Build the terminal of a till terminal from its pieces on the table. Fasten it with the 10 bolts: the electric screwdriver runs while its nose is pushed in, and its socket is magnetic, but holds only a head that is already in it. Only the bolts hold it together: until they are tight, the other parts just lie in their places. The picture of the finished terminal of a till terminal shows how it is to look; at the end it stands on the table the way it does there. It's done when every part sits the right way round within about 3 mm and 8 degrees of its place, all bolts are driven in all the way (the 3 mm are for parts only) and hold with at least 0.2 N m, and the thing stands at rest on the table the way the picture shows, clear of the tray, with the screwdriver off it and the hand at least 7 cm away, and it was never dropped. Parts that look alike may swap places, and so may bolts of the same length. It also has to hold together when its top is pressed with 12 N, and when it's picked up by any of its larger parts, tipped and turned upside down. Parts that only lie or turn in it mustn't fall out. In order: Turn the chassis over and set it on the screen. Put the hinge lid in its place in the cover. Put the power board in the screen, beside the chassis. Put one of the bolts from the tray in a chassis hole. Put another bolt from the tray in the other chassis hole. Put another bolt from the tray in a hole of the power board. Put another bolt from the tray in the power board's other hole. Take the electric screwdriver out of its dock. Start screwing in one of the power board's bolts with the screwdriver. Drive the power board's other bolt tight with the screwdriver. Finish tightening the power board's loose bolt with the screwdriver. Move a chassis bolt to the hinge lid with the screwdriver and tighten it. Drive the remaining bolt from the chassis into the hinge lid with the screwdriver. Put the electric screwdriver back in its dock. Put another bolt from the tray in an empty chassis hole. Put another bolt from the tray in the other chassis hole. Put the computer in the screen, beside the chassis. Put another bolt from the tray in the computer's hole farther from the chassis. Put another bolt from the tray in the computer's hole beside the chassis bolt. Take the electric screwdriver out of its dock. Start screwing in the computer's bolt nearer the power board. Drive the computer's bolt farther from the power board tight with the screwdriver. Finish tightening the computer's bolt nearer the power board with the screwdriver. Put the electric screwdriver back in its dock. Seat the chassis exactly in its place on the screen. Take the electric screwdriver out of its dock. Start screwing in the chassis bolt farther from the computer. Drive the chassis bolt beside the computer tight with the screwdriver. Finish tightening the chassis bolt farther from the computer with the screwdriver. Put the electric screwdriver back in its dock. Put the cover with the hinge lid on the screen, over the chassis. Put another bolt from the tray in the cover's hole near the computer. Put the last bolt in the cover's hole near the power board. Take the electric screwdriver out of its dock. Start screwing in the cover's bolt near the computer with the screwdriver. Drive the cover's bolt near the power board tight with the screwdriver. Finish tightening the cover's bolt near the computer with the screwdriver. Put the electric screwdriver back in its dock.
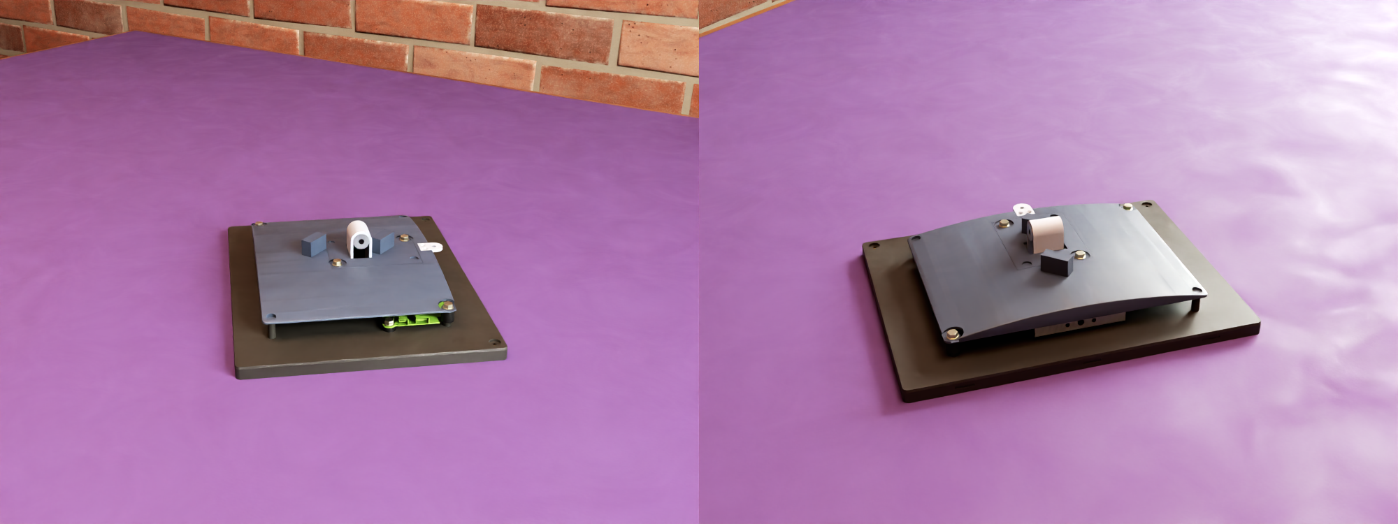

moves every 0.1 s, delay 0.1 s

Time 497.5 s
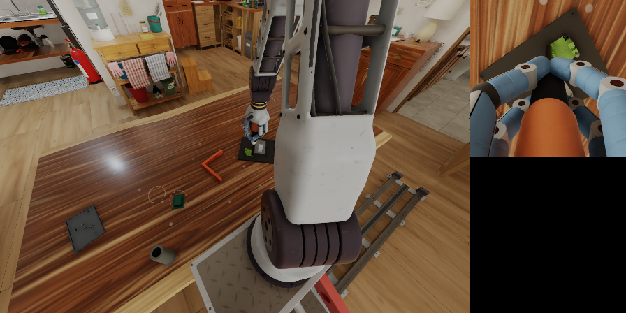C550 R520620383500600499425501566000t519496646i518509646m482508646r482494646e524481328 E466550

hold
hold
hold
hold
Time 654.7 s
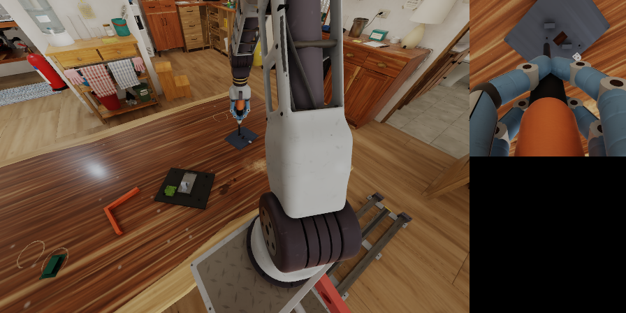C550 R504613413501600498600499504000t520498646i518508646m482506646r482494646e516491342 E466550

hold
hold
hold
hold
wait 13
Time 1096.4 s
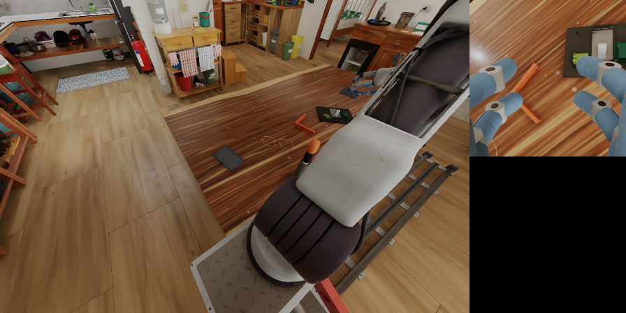C550 R644589431481568571595531496053t519465647i518533647m482533647r482467647e591508330 E466550

R461500461482496503500i500501500m500501500r500499500
R460500460482497501500
R459501461482498500500i500502500m500502500
R459500460482499499500
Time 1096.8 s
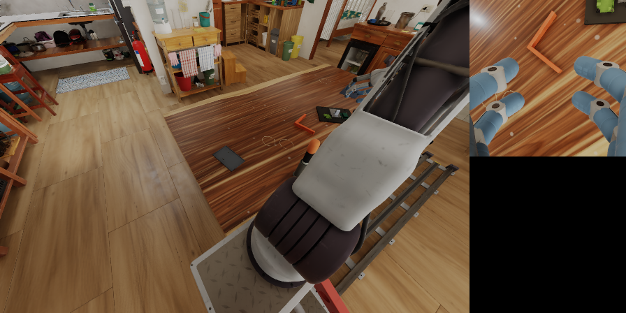C550 R626588412476584549594532492050t519467647i518532646m482532647r482468646e579492323 E466550

R459500459482500498500
R459500459483500496500
R458501461484500495500
R458501461484501493500
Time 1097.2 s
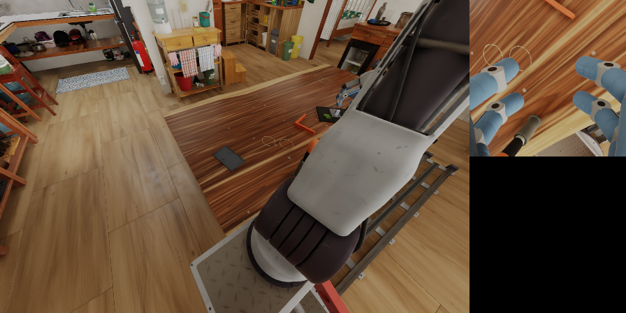C550 R610589395480594528596525484050t519467647i518533646m482533647r482468646e565482316 E466550

R458500460484501492500
R458500459486502492500
R458502460488502491500
R459502460490501492500
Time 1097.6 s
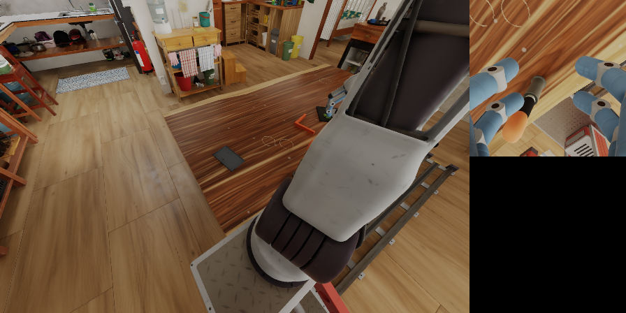C550 R593589377492599509597510478050t519467647i518533646m482533647r482468646e550473307 E466550

R461502459493501493500
R464505461495501496500
R466512467
R476516478499500500500
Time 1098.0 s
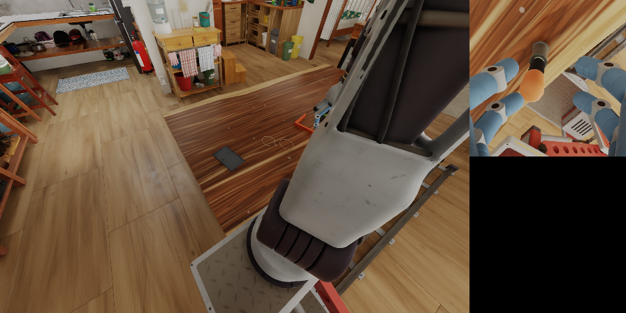C550 R578591361501600500597499476050t519467647i518533646m482533647r482468646e540469296 E466550

R488516489
R497511497
hold
R500501500
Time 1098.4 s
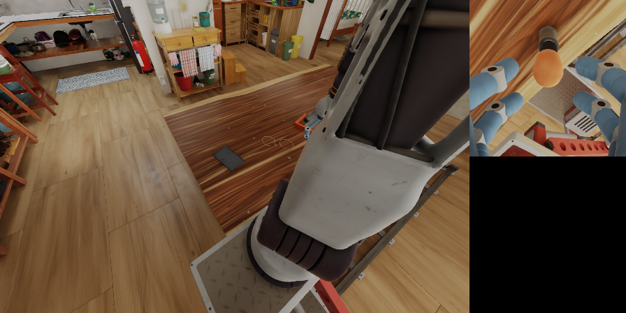C550 R573596356501600500597499476050t519467647i518533646m482533647r482468646e539469296 E466550

hold
hold
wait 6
R500502500
R500508499
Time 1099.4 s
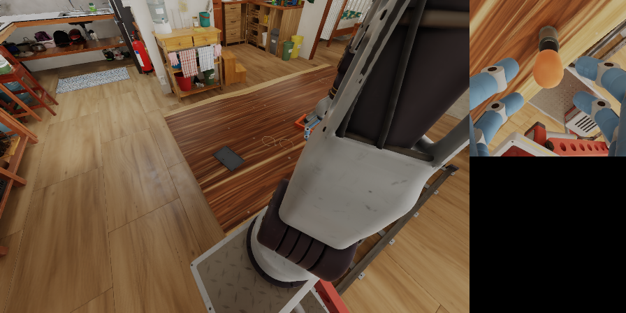C550 R573596357501600500597499476050t519467647i518533646m482533647r482468646e540469297 E466550

R500517499
R500527499499500500500
R500535500
R501539500500500499500
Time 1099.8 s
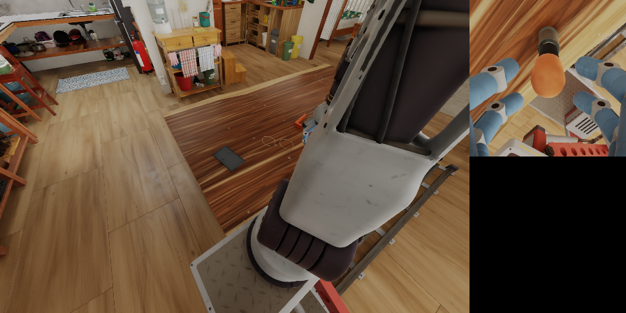C550 R573603356501600500597499476050t519467647i518533646m482533647r482468646e542470301 E466550

R501538499
R500533499
R500526500
R500516500
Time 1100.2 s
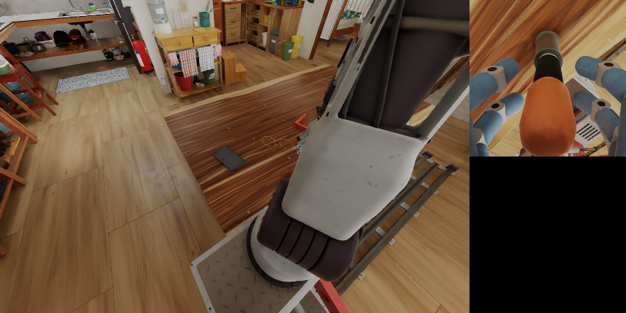C550 R573620356501600499597499476050t519467647i518533646m482533647r482468646e550476315 E466550

R500508500
hold
hold
hold
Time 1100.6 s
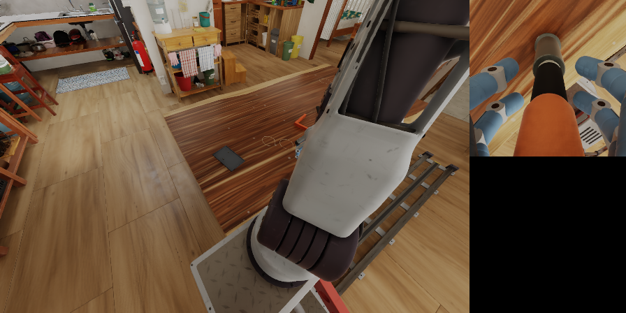C550 R573623356501600500597499476050t519467647i518533646m482533647r482468646e551477317 E466550

hold
hold
hold
hold
hold
hold
R500501500
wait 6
R501500500
R501501499
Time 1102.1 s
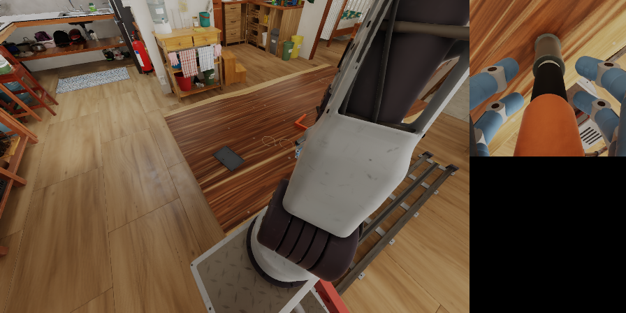C550 R573623356501600500597499476050t519467647i518533646m482533647r482468646e551477317 E466550

R500503499
R500505500e499505500
R500504500
hold
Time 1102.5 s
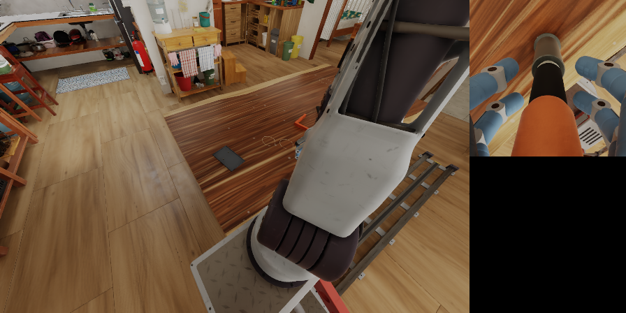C550 R574623356501600500597499476050t519467647i518533646m482533647r482468646e551477316 E466550

hold
hold
hold
hold
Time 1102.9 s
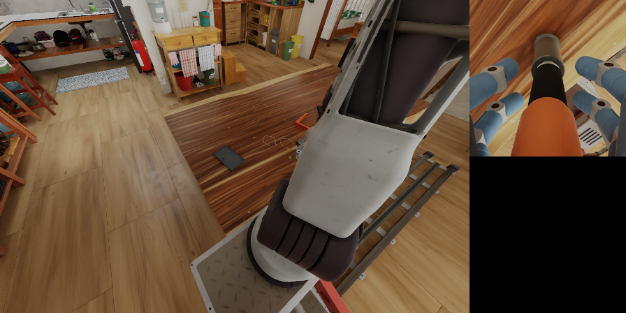C550 R574623355501600500597499476049t519467647i518533646m482533647r482468646e551477316 E466550

hold
Rt500501500
Rt500504500i500496500m500496500r500504500
Rt500505500i500495500m500495500r500505500
Rt500506500m500495500
Rt500506500i500495500m500495500r500505500
Rt500506500i500495500m500495500r500505500
Rt500506500i500495500m500495500
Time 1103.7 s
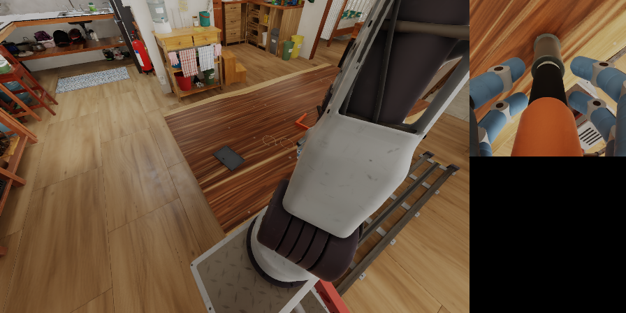C550 R574623355501600500597499476036t519475647i518527646m482527647r482473646e551477316 E466550

Rt500506500i500495500m500495500r500505500
Rt500506500i500495500m500495500r500504500
Rt500506500i500495500m500495500r500504500
Rt500506500i500495500m500495500r500504500
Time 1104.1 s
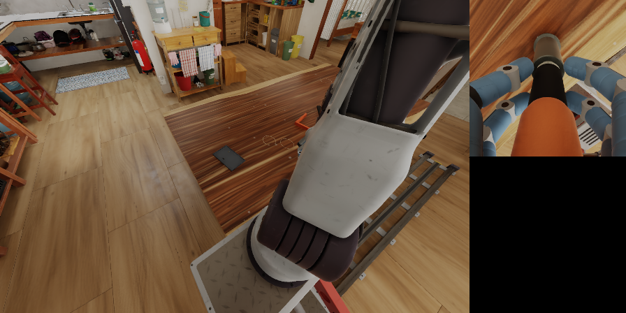C550 R574623355501600500597499476023t519482647i518521646m482521647r482479646e551477316 E466550

Rt500506500i500495500m500495500r500504500
Rt500506500i500495500m500495500r500504500
Rt500506500i500495500m500495500r500504500
Rt500501499i500495500m500495500r500504500
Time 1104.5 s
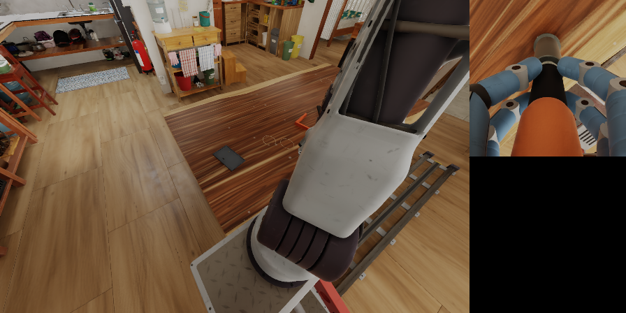C550 R574623355501600500597499476012t519488647i518516647m482516647r482483646e551477316 E466550

Rt500500499i500495500m500495500r500504500
Ri500495500m500495500r500504500
Ri500499500m500500499r500505500
R500501500m500501499r500505500
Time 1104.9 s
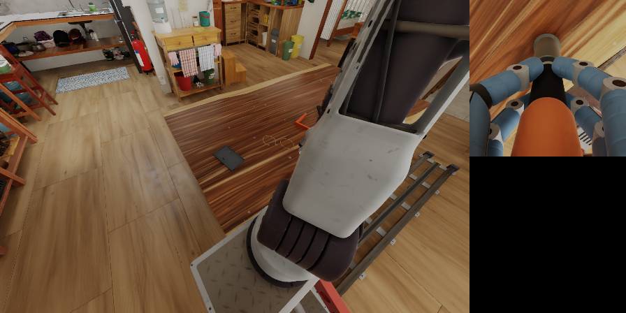C550 R574623355502600500597498476007t519489647i518511647m482512647r482488647e551477316 E466550

Ri500497499m500497499r500501500
Rt500506498i500489496m500489497r500507497
Rt500511495i500483492m500482493r500513493
Rt500513494i500480490m500481491r500517491
Ri500482491
Rt499510495m500483492
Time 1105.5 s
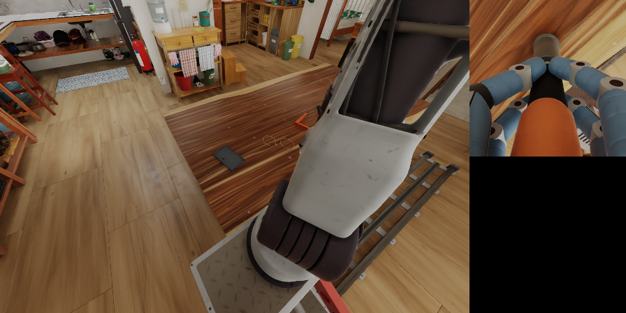C550 R574623355502600500597498476000t519492645i518508646m482508646r482490646e551477316 E466550

R500496500
R499490500r500516493
R499479500i500483492m500483492
R499469500
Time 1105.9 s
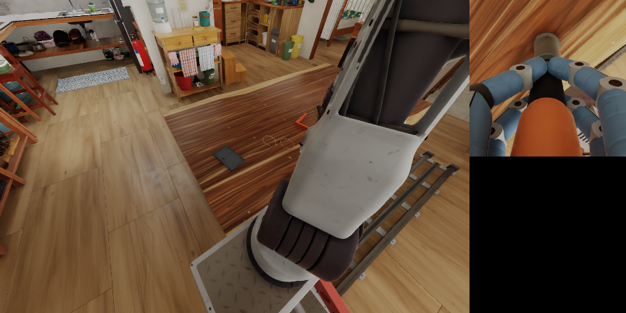C550 R574619355502600500597498476000t519492645i518508646m482508646r482490646e549475313 E466550

R499461500t499510495i500483492r500517492
R499458500
R500458500
R501460500
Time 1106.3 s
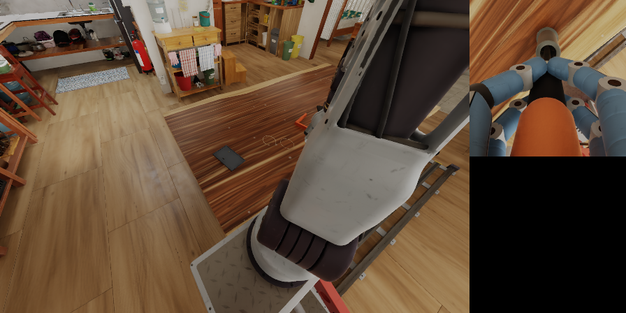C550 R573604355502600500597498476000t519492645i518507646m482507646r482490646e543471303 E466550

R501468500
R501477500
R500487500
hold
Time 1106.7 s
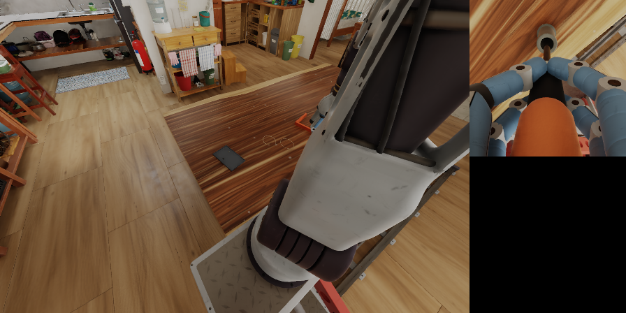C550 R574592355502600500597498476000t519492645i518507646m482507646r482490646e538468293 E466550

hold
hold
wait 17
B500498500
B500493500
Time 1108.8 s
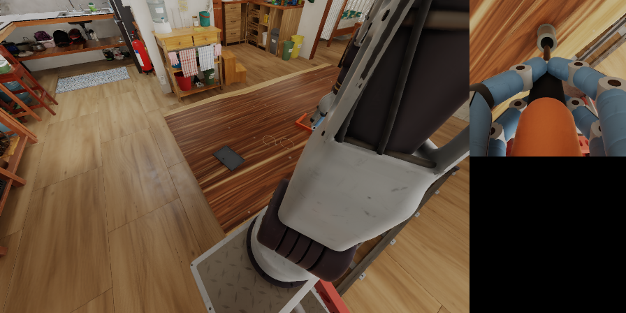C550 R574592355502600500597498476000t519492645i518507646m482507646r482490646e538468293 E466550

B499486500
B499478500
B499470500
B498463501
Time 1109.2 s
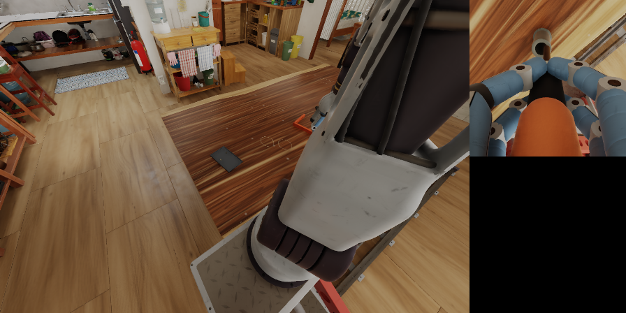C550 R574592355502600500597498476000t519492645i518507646m482507646r482490646e538468293 E466550

Rm500483492 B498457501
B498451501
B497445500
B497440500
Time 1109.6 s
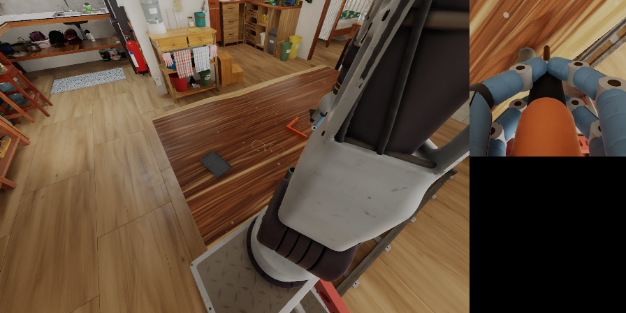C550 R574592355502600500597498476000t519492645i518507646m482507646r482490646e540468295 E466550

B497436501
B496432501
B496429501
B497427501
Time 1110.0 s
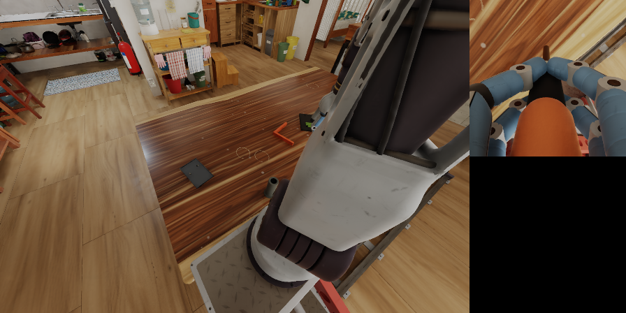C550 R574592355502600500597498476000t519492645i518507646m482507646r482490646e541468295 E466550

B496426501
B496425501
B496425501
B496426501
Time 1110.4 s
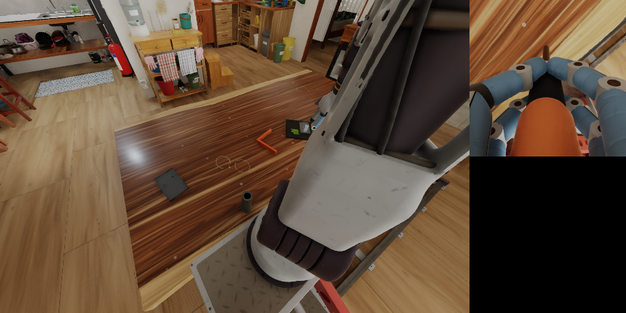C550 R574592355502600500597498476000t519492645i518507646m482507646r482490646e541468295 E466550

B496428500
B496431500
B496435501
R500499500 B497439501
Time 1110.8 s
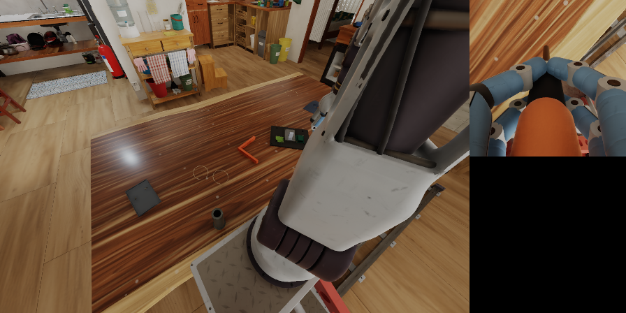C550 R574592355502600500597498476000t519492645i518507646m482507646r482490646e541468295 E466550

B497443501
B497448500
B497454500
B497461500
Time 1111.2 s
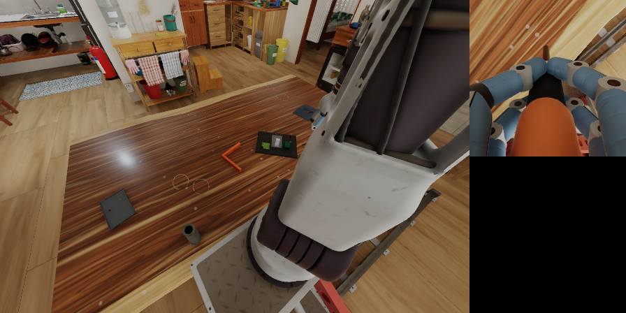C550 R574592355502600500597498476000t519492645i518507646m482507646r482490646e540468294 E466550

B498468501
B499475501
B499483500
B499491500
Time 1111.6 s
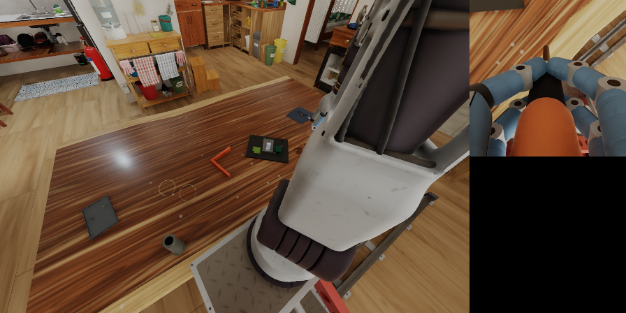C550 R574592355501600499597498476000t519492645i518507646m482507646r482490646e538468293 E466550

hold
hold
hold
hold
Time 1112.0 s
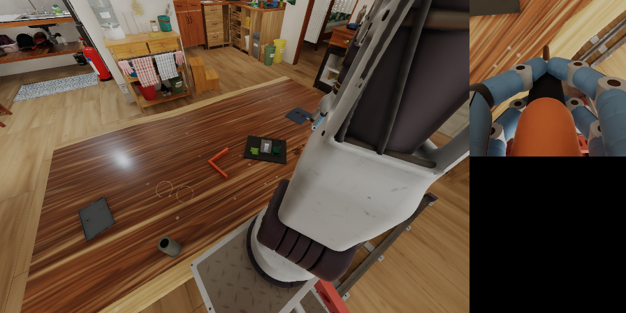C550 R574592355502600500597498476000t519492645i518507646m482507646r482490646e538468293 E466550

hold
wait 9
R499500502
R496503507499498501500
R492507517497494502500
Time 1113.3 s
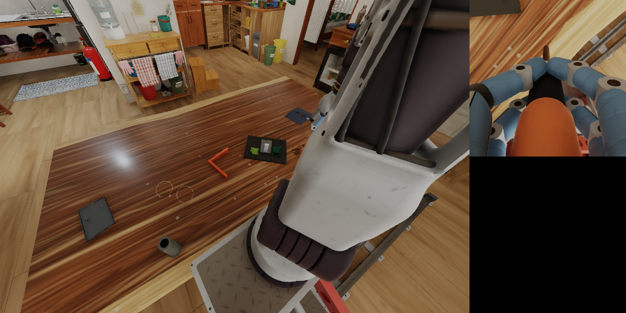C550 R573593356501600499597499477000t519492645i518507646m482507646r482490646e538468294 E466550

R489511528495488505500
R487515538493481508500
R486518544490474511500
R486520546489469513500
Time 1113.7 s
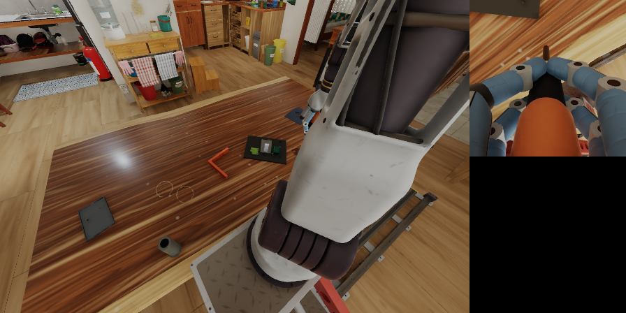C550 R568599370493599487600508502000t519492645i518507646m482507646r482490646e544475313 E466550

R486522546489468515500
R485523545491472515500
R483523543493478512500
R482521536496485509500
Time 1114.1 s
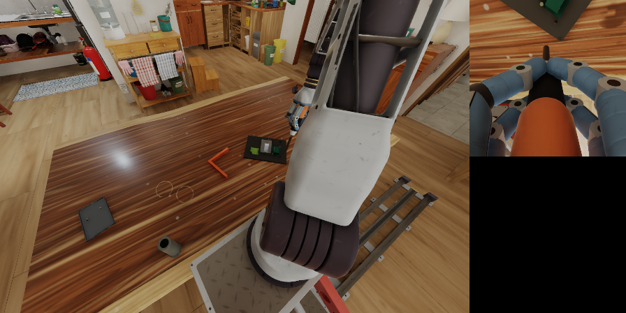C550 R561608389482593468587530538000t519492645i518507646m482506646r482490646e549490339 E466550

R484520527498492505500
R488517517500497502500
R493514509
R498509503
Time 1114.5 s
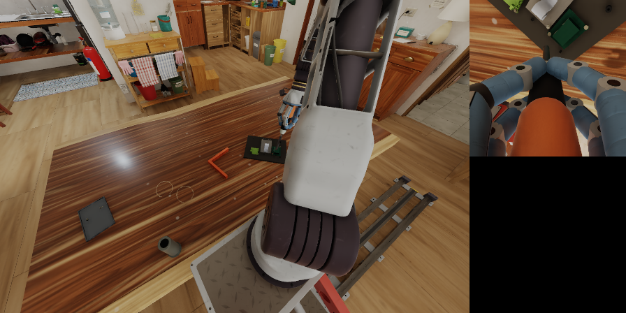C550 R556615397481592465583534545000t519492645i518507646m482506646r482490646e548498348 E466550

R500504500500500500500
hold
hold
hold
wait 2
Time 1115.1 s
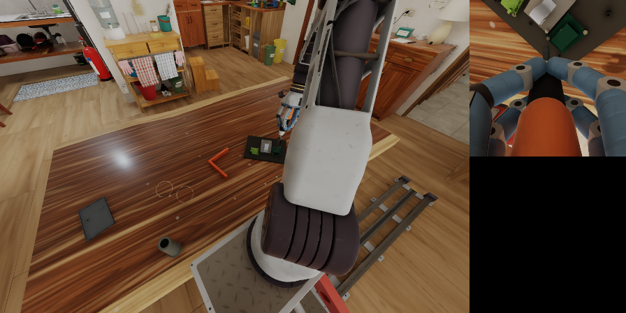C550 R556617397481592465583534545000t519492645i518507646m482506646r482490646e548499349 E466550

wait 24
R499499501
R497499501
R496499502
R496499502
R497499502
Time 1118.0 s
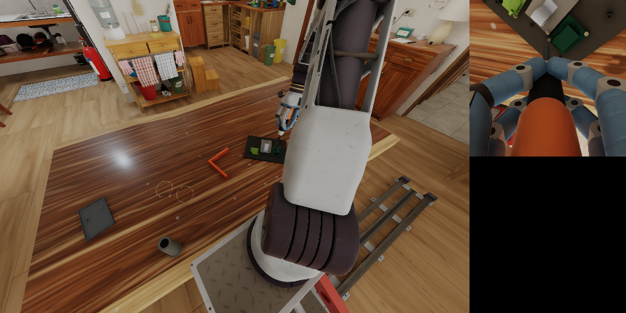C550 R555617397481592465583534545000t519492645i518507646m482506646r482490646e548499349 E466550

hold
hold
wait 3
R499501500
R499503501
